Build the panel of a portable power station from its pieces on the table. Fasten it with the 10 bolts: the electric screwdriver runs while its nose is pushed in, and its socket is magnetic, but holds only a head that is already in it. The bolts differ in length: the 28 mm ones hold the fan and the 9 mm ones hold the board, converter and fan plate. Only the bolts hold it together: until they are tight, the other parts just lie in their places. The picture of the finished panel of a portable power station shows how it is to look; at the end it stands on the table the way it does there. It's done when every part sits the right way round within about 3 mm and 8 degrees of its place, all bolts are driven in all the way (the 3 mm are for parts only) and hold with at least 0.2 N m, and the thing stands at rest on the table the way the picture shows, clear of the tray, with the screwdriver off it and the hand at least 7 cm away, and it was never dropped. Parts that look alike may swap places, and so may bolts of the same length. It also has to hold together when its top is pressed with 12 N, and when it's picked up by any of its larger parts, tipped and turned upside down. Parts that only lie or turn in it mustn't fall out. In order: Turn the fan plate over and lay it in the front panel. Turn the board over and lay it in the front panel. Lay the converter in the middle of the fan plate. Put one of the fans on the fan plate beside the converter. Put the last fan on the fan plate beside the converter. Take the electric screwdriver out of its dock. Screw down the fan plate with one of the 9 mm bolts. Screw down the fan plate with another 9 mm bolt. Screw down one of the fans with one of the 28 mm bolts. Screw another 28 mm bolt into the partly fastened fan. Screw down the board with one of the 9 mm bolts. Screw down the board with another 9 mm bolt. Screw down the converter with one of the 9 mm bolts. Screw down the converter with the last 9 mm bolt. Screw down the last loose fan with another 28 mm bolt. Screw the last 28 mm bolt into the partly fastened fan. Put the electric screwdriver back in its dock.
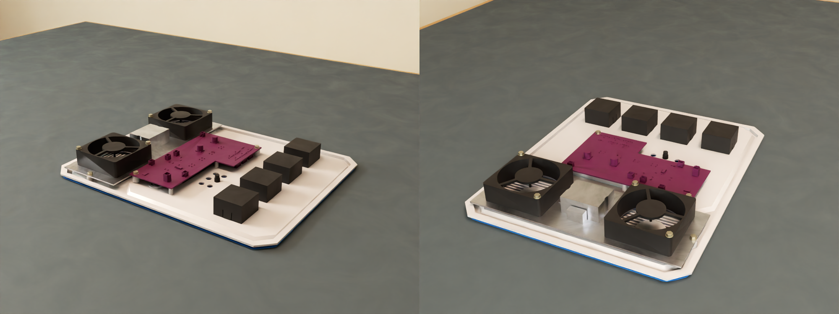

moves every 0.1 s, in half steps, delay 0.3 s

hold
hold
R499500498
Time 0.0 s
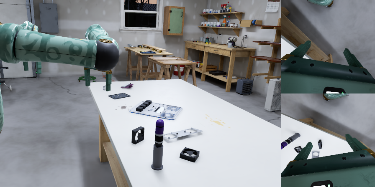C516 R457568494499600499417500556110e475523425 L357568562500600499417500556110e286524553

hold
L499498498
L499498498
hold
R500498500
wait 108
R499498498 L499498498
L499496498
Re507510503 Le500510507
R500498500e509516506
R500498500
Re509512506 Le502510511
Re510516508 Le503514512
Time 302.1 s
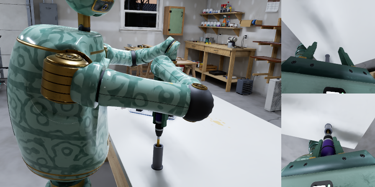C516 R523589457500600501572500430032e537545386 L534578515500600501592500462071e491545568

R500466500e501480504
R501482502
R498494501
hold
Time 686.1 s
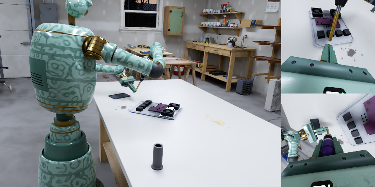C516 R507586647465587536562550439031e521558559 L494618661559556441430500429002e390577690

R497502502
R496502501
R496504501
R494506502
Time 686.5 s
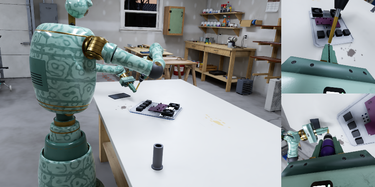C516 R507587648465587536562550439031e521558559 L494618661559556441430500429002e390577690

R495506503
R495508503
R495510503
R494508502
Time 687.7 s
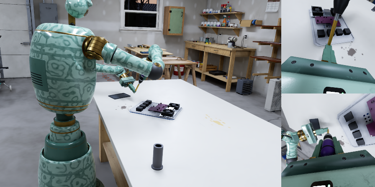C516 R506589649465587536562550439031e520560560 L494619661559556442430500429000e390577690

hold
hold
hold
hold
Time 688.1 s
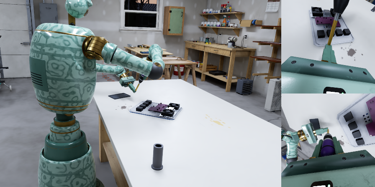C516 R506589649465587536562550439031e521560560 L494618661559556442430500429000e390577690

Re503492501
hold
hold
hold
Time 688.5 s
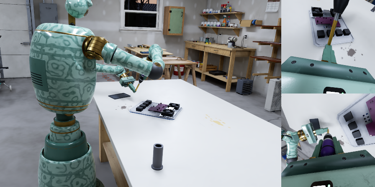C516 R506589649465587536562550439031e521559560 L494618661559556441430500429000e390577690

hold
hold
hold
hold
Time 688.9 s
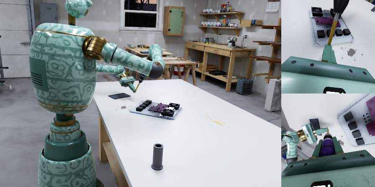C516 R506589649465587536562550439031e521558560 L494618661559556442430500429000e390577690

hold
hold
hold
L501496497499500498514
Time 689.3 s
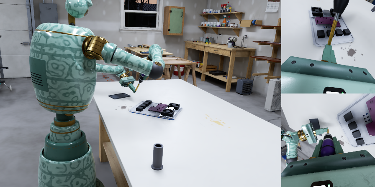C516 R506589649465587536562550439031e521558560 L494618661559556442430500429000e390577690

L501496497499500498513
hold
hold
hold
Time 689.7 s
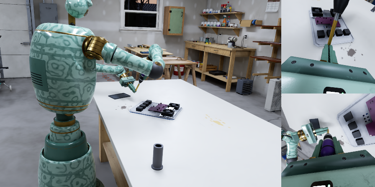C516 R506589649465587536562550439031e521558560 L494618661559556441430500429014e390577690

hold
hold
hold
hold
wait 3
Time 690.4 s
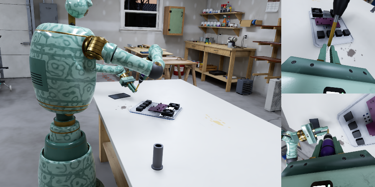C516 R506589649465587536562550439031e521559560 L494618661559555441430500429013e390577689

hold
hold
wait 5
R499494498 L497498502
R501492497 L495494506
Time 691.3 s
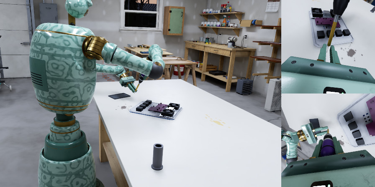C516 R506589649465587536562550439031e521559560 L494618661559555441430500429013e390577689

R502488496 L486488512
R504484495 L477482516503502501500
R507482493 L464476522512512497500
R513482487499500498500 L452472526520522491500
R525484476495500493500 L433468529530534487500
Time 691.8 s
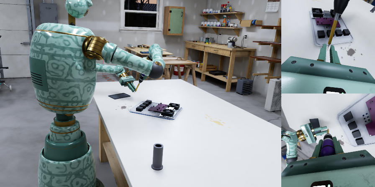C516 R506588648465587536562550439031e521558559 L493617663559555441430500429013e389576691

R537486465495498489500 L418464532539544486500
R550488453493498486500 L409462538545550484500
R561492444489500483500 L408462539546554486500
R565496439486500483500 L409462538545556488500
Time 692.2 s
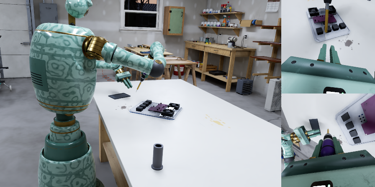C516 R509585645467588534563547438031e522555558 L482611668554561441420514441013e381573697

R566498438486500483500 L411460537544556489500
R569498438486500483500 L411458539542556491500
R568500437486500483500 L408458539542558493500
R566502438485500486500 L408460539540558495500
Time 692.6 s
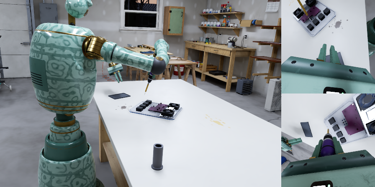C516 R522583634478594527568535436031e523550551 L463604676540575447409537483013e369564705

R569504438485500486500 L409460540539558497500
R569506438484500487500 L410460542539558500500
R566506438485502489500 L410462542537558501500
R561508444486502490500 L410462542535556505500
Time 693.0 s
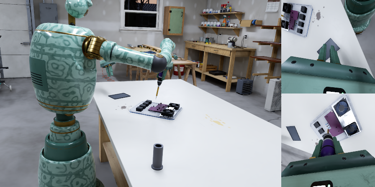C516 R535584622488598518571521433031e523546544 L446596684527586457413541526013e358554710

R554510451487502492500 L408460543534556508500
R542510462490502492500 L411462544533556509500
R530510472494500495500 L417464542530552509500
R514510485496500498500 L435470532523542509500
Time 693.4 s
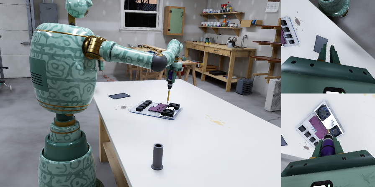C516 R549585609496600507572508431031e523545541 L427588693514596474434528569013e347545712

R504508495 L456480520515528507500
L476490511509516506500
hold
hold
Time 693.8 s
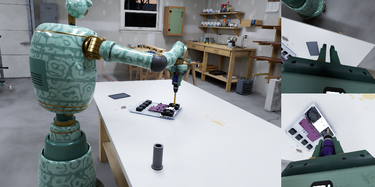C516 R558588602500600500571500430031e523545540 L408579702502600496467505594013e336538710

hold
hold
hold
hold
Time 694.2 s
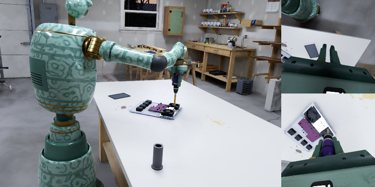C516 R558589602500600500571500430031e523545540 L405578704500600500474500597013e334537710

hold
hold
hold
hold
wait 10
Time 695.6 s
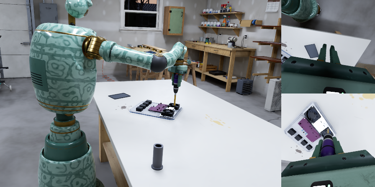C516 R558589602500600500571500430031e523545540 L405578704499600500474500597013e334537710

hold
hold
hold
hold
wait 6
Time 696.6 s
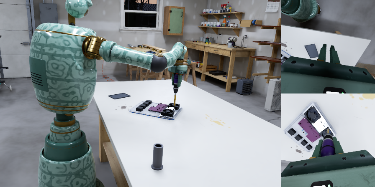C516 R558589602500600500571500430031e523545540 L405578704499600500474500597013e334537710

hold
R500500500
R498504501
R498506501
R500506500
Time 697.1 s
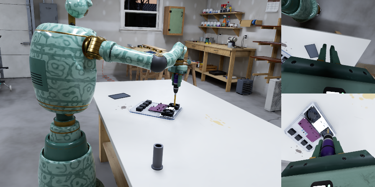C516 R558589602500600500571500430031e523545540 L405578704499600500474500597013e334537710

R500504500
hold
R499498498
R499498498
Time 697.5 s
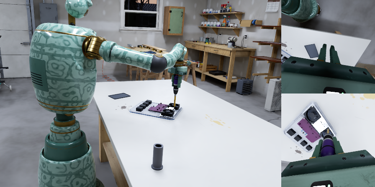C516 R558591602500600500571500430031e523546540 L405578704499600500474500597013e334537710

hold
hold
hold
R499502498
R499506498
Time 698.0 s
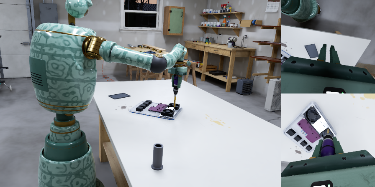C516 R558591602500600500571500430031e523546540 L405578704499600500474500597013e334537710

R499508498
R497508499
R497508499
R500506500
R500506500
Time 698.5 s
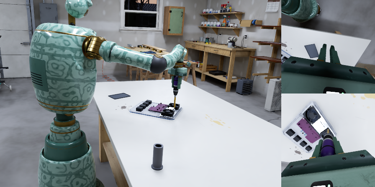C516 R558593602500600500571500430031e522547540 L405578704499600500474500597013e334537710

R499508498
R499508498
R499508498
R497508499
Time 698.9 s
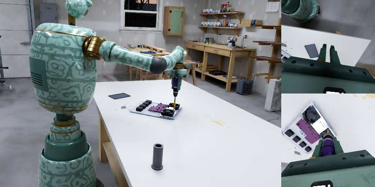C516 R558595602500600500571500430031e522548540 L405578704500600500474500597013e334537710

R500508500
R500506500500500500500 L500498500
R499506498
hold
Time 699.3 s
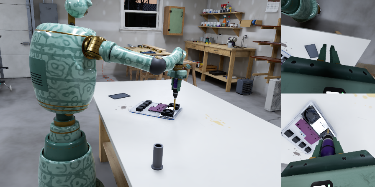C516 R558597602501600500571500430031e522549540 L405578704500600500474500597013e334537710

R500506500
R500508500
hold
hold
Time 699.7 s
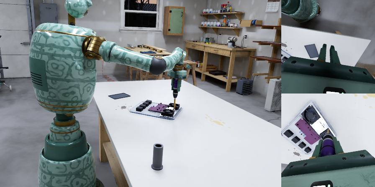C516 R558597602501600500571500430031e522549539 L405578704500600500474500597013e334537710

hold
hold
R500508500
hold
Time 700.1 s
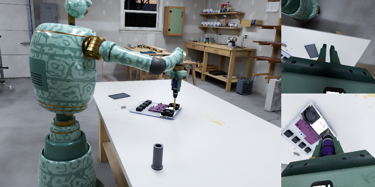C516 R558597602501600500571500430031e522549540 L405578704500600500474500597013e334537710

hold
hold
hold
R500508500
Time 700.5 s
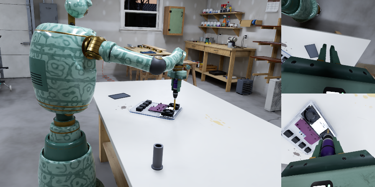C516 R558597602501600500571500430031e522549540 L405578704500600500474500597013e334537710

hold
hold
hold
R499508498
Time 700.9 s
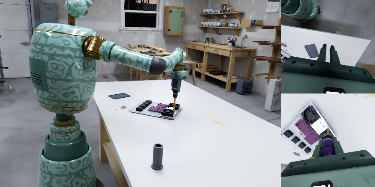C516 R558597602501600500571500430031e522549540 L405578704500600500474500597013e334537710

hold
hold
R500508500
hold
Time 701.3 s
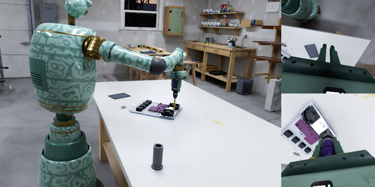C516 R558598602501600500571500430031e522549540 L405578704500600500474500597013e334537710

hold
hold
R500508500
hold
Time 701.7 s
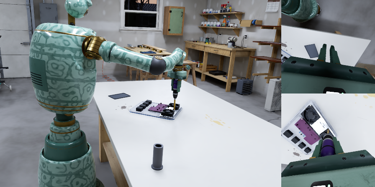C516 R558598602501600500571499430031e522549540 L405578704500600500474500597013e334537710

hold
hold
R499508498
hold
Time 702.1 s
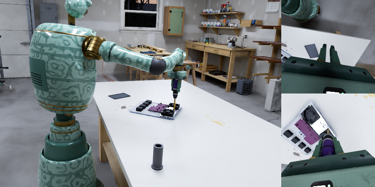C516 R558598602501600500571500430031e522549540 L405578704500600500474500597013e334537710

R500508500
hold
R500508500
hold
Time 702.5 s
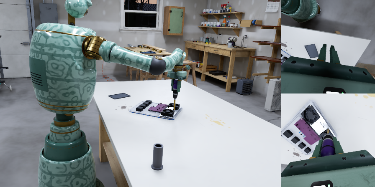C516 R558598602501600500571499430031e522549539 L405578704500600500474500597013e334537710

hold
hold
hold
R500508500
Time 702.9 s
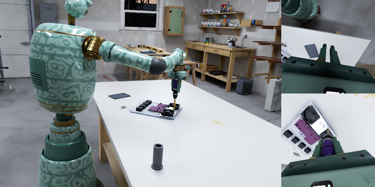C516 R558598602501600500571500430031e522549540 L405578704500600500474500597013e334537710

hold
hold
R499508498
hold
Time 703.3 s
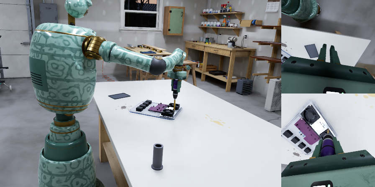C516 R558598602501600500571500430031e522549540 L405578704500600500474500597013e334537710

hold
R500508500
hold
hold
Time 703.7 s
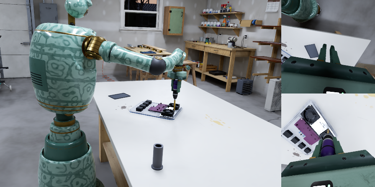C516 R558598602501600500571500430031e522549539 L405578704500600500474500597013e334537710

hold
R500508500
hold
hold
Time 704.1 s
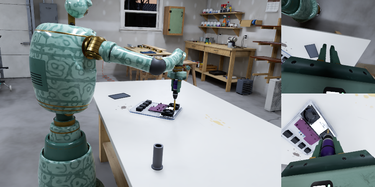C516 R558598602501600500571500430031e522549540 L405578704500600500474500597013e334537710

hold
R499508498
hold
R500508500
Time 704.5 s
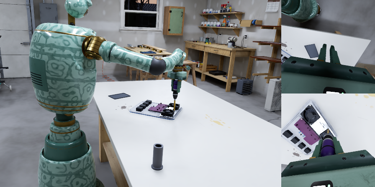C516 R558599602501600500571500430031e522549540 L405578704500600500474500597013e334537710

R500508500
hold
hold
hold
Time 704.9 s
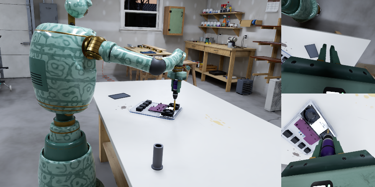C516 R558599602501600501572500431031e522549539 L405578704500600500474500597013e334537710

hold
Re495522503
hold
hold
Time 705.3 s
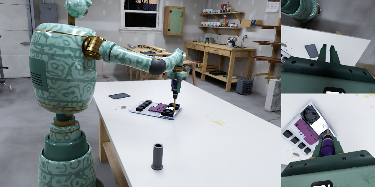C516 R558599602501600500571500430031e522549540 L405578704500600500474500597013e334537710

hold
hold
hold
hold
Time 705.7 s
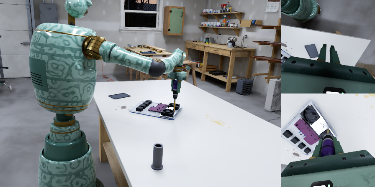C516 R558599602501600500571500430031e521552540 L405578704500600500474500597013e334537710

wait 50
R500506500
R500500500
R500492500
R500480500
